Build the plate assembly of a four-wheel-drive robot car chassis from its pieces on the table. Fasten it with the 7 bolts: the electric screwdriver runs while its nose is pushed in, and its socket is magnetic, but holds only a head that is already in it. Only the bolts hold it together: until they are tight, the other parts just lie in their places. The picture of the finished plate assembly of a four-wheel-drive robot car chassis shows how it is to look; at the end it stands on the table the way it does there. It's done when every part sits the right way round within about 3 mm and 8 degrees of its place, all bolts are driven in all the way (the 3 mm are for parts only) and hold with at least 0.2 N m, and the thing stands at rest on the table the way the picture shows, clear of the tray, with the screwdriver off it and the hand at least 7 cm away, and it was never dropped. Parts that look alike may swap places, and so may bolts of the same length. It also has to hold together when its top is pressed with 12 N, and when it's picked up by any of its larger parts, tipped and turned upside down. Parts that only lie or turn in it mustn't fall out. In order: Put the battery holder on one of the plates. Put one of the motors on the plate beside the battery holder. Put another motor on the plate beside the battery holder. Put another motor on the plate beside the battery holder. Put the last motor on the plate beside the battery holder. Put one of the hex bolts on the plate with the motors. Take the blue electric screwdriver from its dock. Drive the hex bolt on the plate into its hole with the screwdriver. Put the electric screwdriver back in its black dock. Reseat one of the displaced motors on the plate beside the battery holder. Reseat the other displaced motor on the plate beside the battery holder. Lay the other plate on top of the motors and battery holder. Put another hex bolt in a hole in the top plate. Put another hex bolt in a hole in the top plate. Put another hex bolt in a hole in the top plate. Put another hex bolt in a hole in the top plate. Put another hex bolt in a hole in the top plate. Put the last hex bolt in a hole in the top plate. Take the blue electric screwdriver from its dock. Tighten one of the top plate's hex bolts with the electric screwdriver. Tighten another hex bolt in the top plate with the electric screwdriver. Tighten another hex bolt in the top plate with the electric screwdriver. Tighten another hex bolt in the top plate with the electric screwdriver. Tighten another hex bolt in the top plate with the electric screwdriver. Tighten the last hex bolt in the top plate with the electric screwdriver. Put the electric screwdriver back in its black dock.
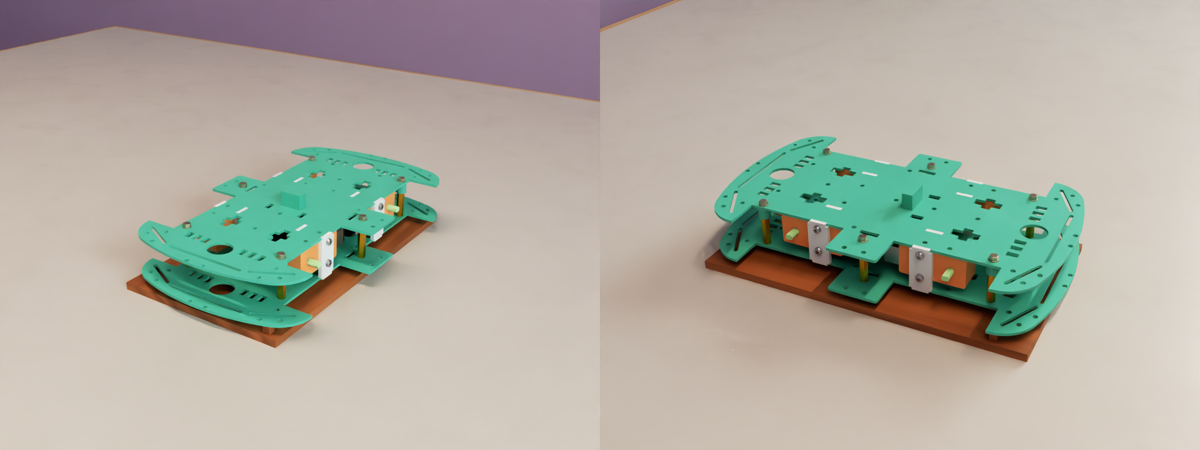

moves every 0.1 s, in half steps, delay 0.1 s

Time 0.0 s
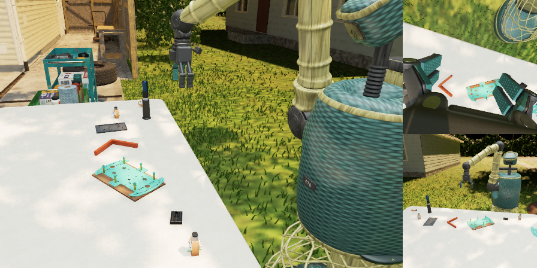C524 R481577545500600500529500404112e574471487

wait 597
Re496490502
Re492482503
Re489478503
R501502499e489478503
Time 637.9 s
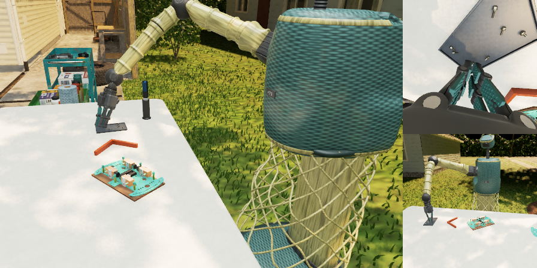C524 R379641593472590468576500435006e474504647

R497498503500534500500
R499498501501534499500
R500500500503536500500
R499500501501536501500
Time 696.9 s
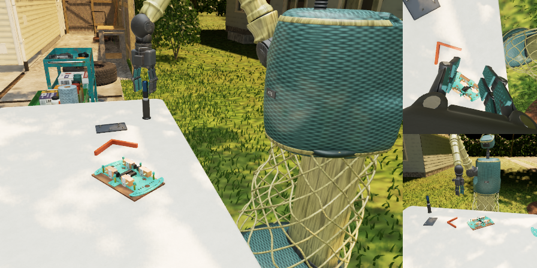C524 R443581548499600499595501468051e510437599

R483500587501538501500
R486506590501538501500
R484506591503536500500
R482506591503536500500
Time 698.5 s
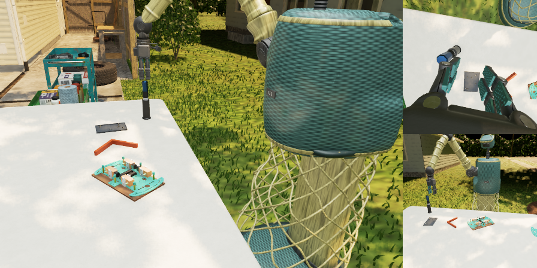C524 R428587629499600499508500400051e511443622

R489512568500528500500
R491516549501520501500
R497514524503512500500
R499510507
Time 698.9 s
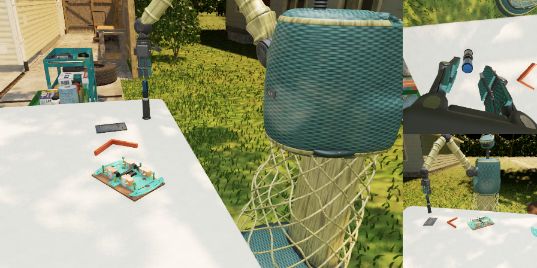C524 R426590643499600499489499401051e509446626

hold
hold
hold
hold
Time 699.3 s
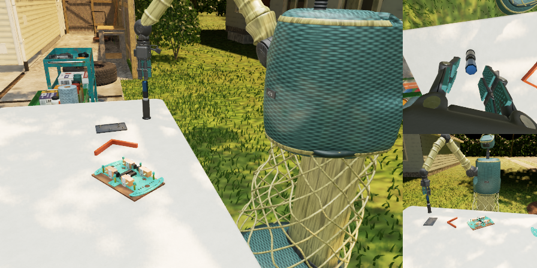C524 R426591643500600500488500401051e508446625

hold
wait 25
R500500500
R499508499
R500520497499500501500
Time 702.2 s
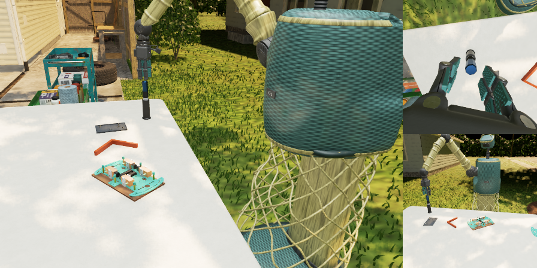C524 R426591643499600500489500401051e507447625

R501538499
R501552499500498500500
R499558499
R497552497
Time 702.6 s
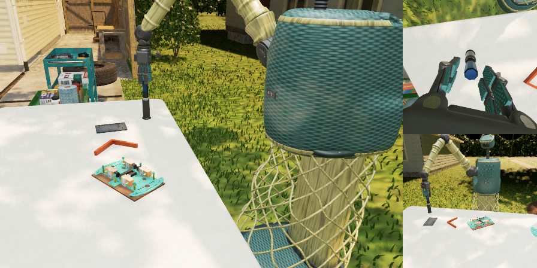C524 R426600643499600500489500401051e502452627

R499536499
R500520497
R501508499
R501502499
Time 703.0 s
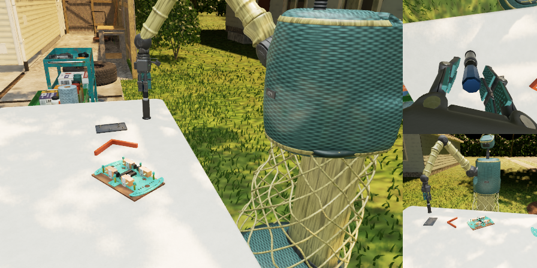C524 R425608643499600500489500401051e498455628

hold
R501500499500500500460
R501498499500500500460
R501498499500500500460
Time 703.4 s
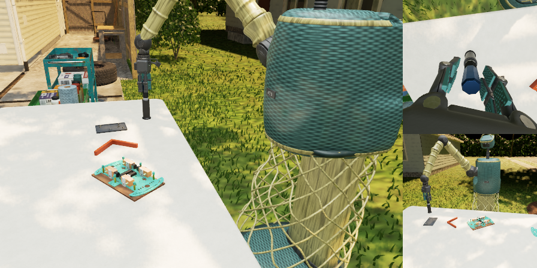C524 R425608643499600500489500401042e498455628

R500498500500500500471
hold
hold
hold
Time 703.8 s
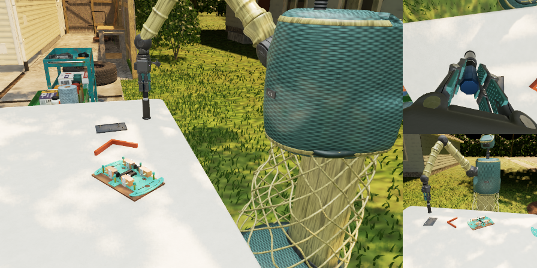C524 R425608643500600499489499401026e498455628

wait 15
R501496499
R501490499
R500480497
R500466497
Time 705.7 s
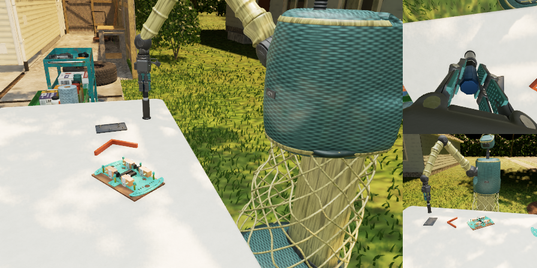C524 R425607643499600499489499401026e499454627

R500448497
R500434497e537470498
R501424496
R504414493
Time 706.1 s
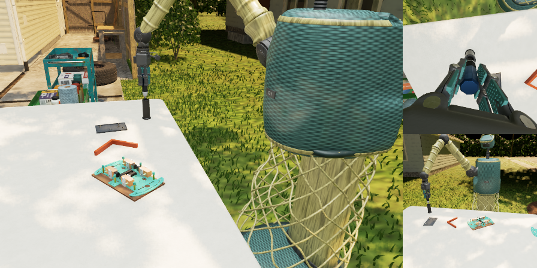C524 R425596642499600500489500401026e506448626

R505414483500494500500
R508424467500486500500
R513444447500480500500
R515466430500474500500
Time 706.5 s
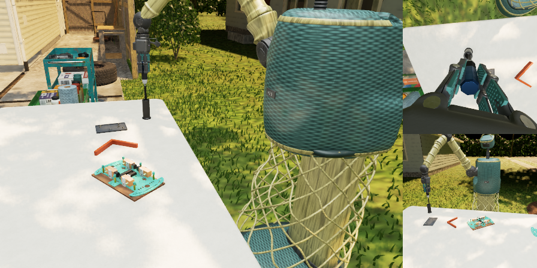C524 R426579637499600500496500400026e516440622

R516480417500468500500
R516484409500464500500
R517484404500464500500
R515486403500464500500e512490487
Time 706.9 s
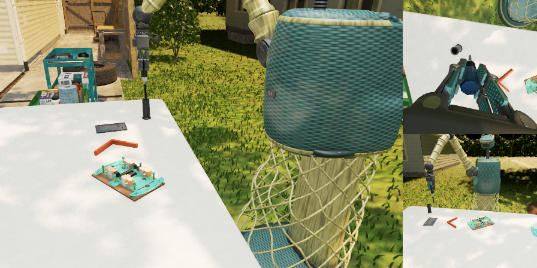C524 R430575619499600500520500402026e520436616

R515488403499464499500
R518492403499462499500
R518492403499464499500
R517488402500464500500
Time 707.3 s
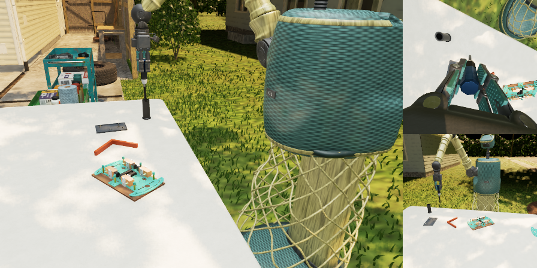C524 R433573599499600500546501411026e521434612

R515486403499464501500
R515488403497464500500
R514492405499464499500
R513496403500464500500
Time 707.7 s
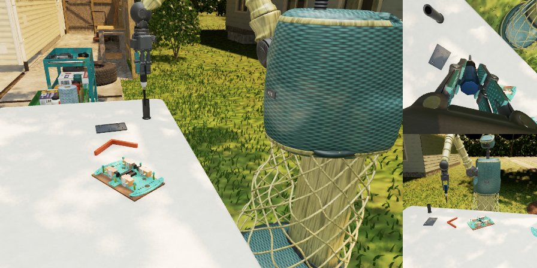C524 R436571578499600500568500427026e521432607

R514498402500464500500
R517496399499464499500
R518496400499464499500
R515500403497464500500e478508480
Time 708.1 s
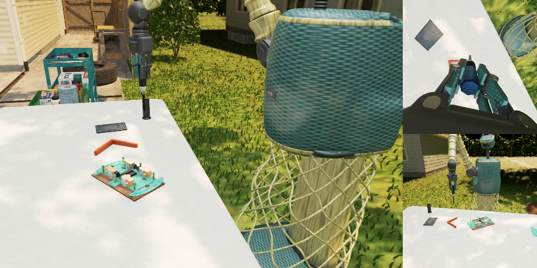C524 R439571556500600500585500448026e517433599

R517504404497464500500
R518506406500464500500
R518504403500464500500
R518504400499464499500
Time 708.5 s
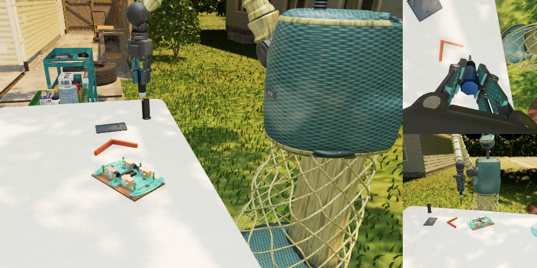C524 R443572536499600500596501473026e512434592

R517504399499464499500
R512504400497462500500
R511508402499462501500
R513516406500464500500
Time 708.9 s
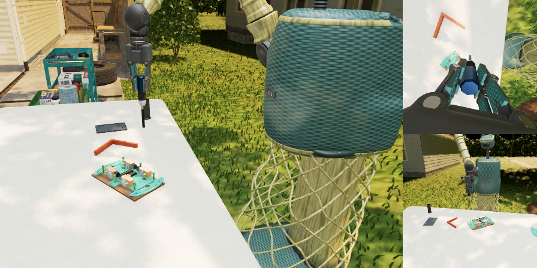C524 R446573514500600500600500501026e506438582

R517524410499466499500
R516524412497466500500e461528456
R517526410499464501500
R518530406500464500500
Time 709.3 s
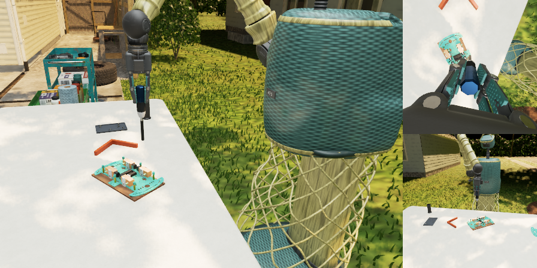C524 R449578495500600500596500527026e498443570

R520536401499464499500
R518542406499466499500
R515548419499468501500
R510552430499472501500
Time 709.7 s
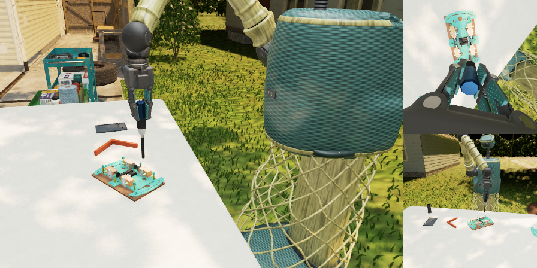C524 R453587474501600500586499551026e491451555

R505552447499480499500
R501552466499488499500
R499544483499494501500
R501532496
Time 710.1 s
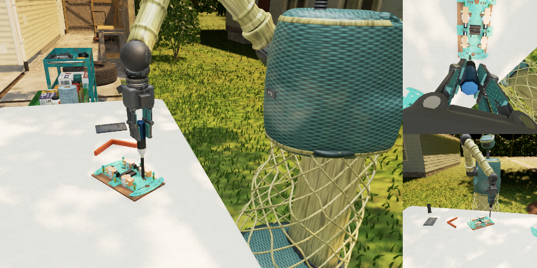C524 R454598464501600500578499562026e485459546

R501518499
hold
hold
hold
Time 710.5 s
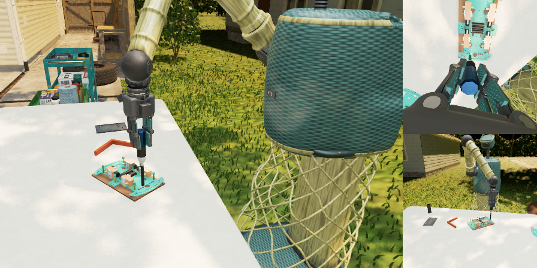C524 R454602464500600500578500562026e485460545

hold
R501498501
hold
hold
hold
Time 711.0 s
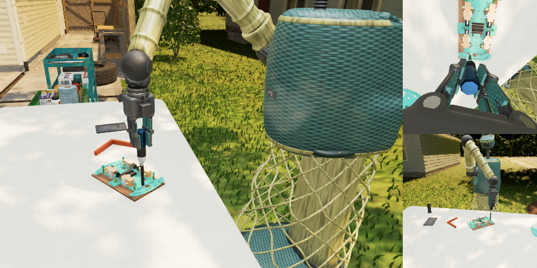C524 R454602464500600500578500562026e485460545

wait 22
R500498500
R499498504
R499500507499500499500
R496504510497500497500
R492508512
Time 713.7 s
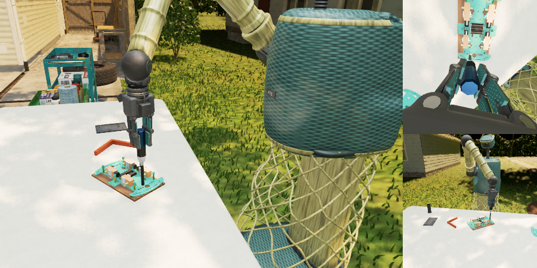C524 R454603465501600499578500562026e484461547

R493508510499500499500
R497506506
hold
R501502499
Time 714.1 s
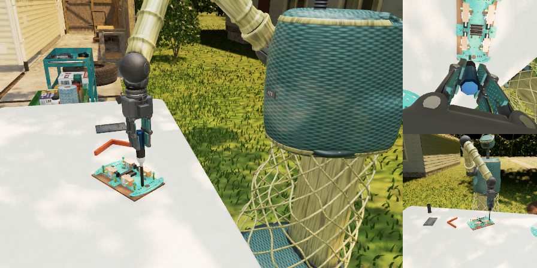C524 R453604467502600498578500562026e482462548

R501502499
hold
R500500500
R501500501
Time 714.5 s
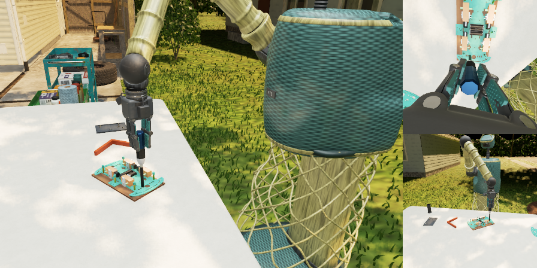C524 R453605467502600498578500562026e482462548

R501502501
R501504501
R501506501
R501508501
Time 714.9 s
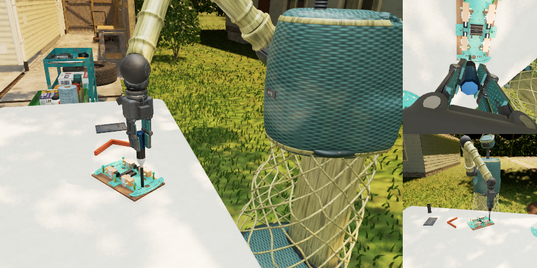C524 R453605467501600498578500562026e482462548

hold
hold
hold
hold
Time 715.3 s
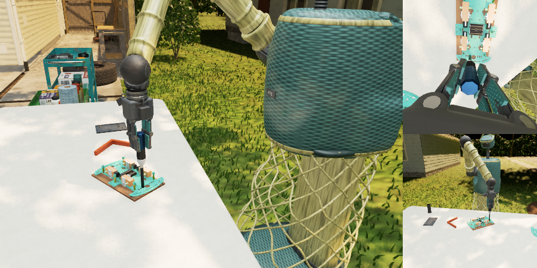C524 R453606467501600498578500562026e482462548

R500500500
R499496499
R500492497
R501488499
R501484499
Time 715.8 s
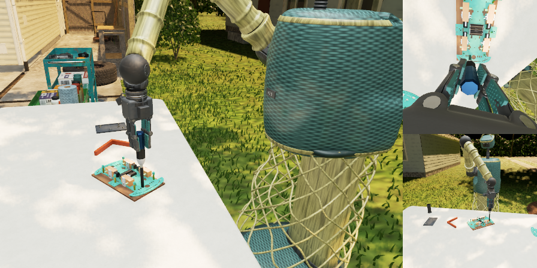C524 R453605467502600498578500562026e482462548

R501482499
R503484494
R505488491
R508490491
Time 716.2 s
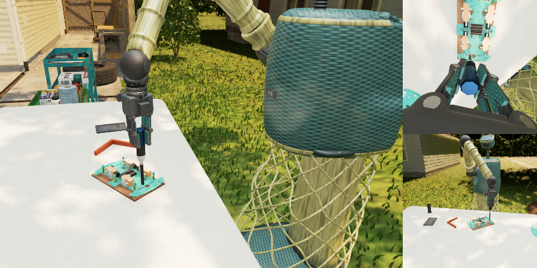C524 R453602466502600498578500562026e483461548

R509492490
hold
hold
hold
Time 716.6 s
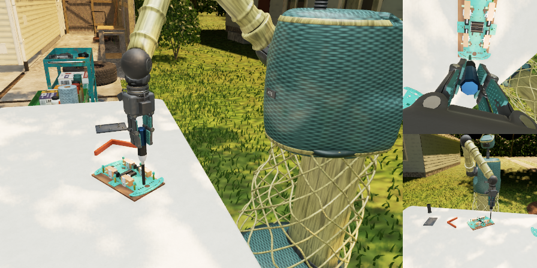C524 R455601465502600498578500562026e484460547

hold
hold
hold
hold
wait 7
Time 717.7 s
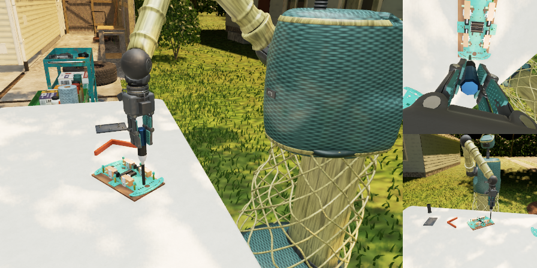C524 R455601465502600498578500562026e484460547

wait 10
R501496499
R500488500e498500511
R499476501
R491466510
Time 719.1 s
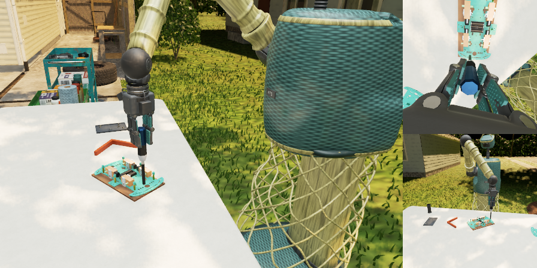C524 R455600464502600499578500562026e484460549

R480462519
R468472535
R454484550
R449496556
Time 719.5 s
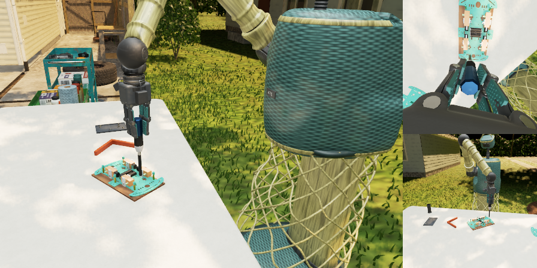C524 R449593470502600498578500562026e483458558

R450502557
R458512549
R468518535
R481520521
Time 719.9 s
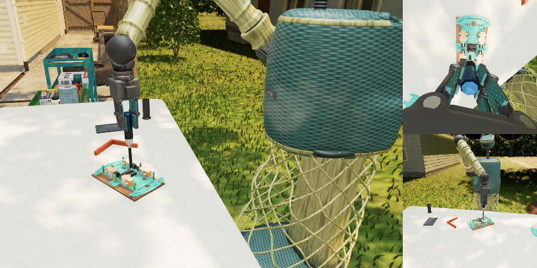C524 R439595481502600498578500562026e480461566

R493516507
R501508501
hold
hold
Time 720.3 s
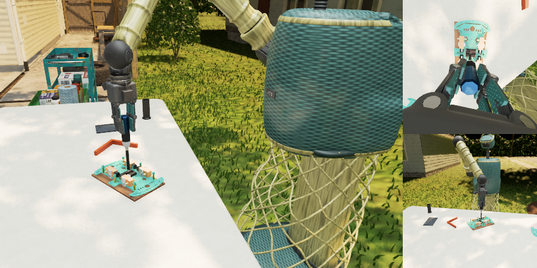C524 R438598483502600498578500562026e479462565

hold
hold
hold
hold
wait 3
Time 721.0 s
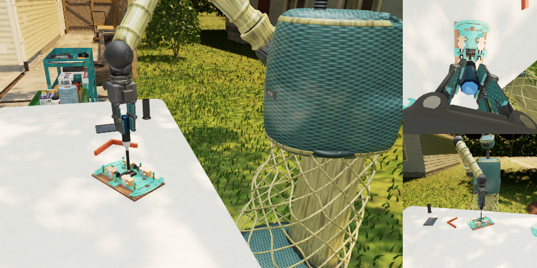C524 R438598483502600498578500562026e479462565

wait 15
R500500500
R497502503
R495508506
R495514509
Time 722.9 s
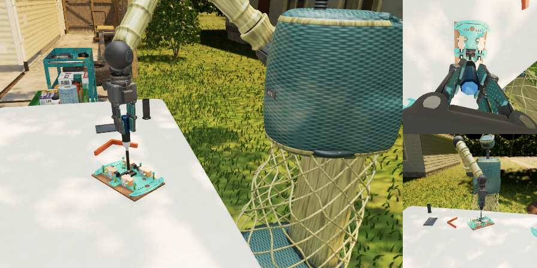C524 R437599484502600498578500562026e478462566

R496514507
R497510503
R499506501
hold
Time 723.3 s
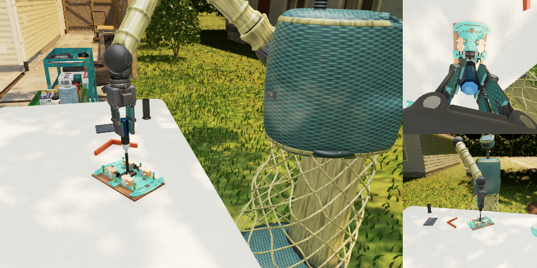C524 R436602485502600498578500562026e477464565

R501502501
R500500500
R500500500
R501500499
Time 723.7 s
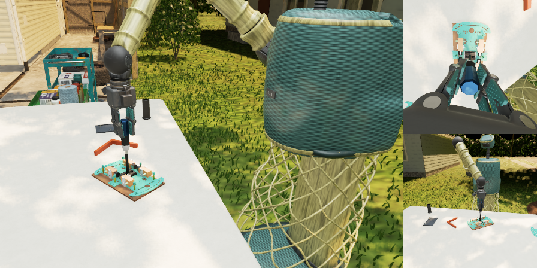C524 R436602485502600498578500562026e477464565

hold
R503498500
hold
R501498501
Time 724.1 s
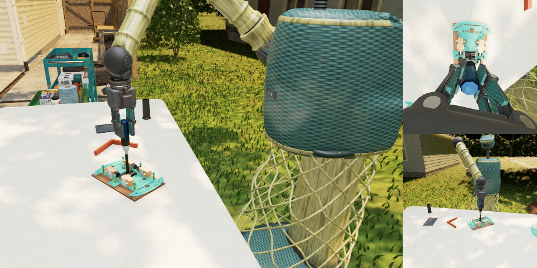C524 R437603485502600498578500562026e477464565

R499498501
R497498500
hold
R501500499
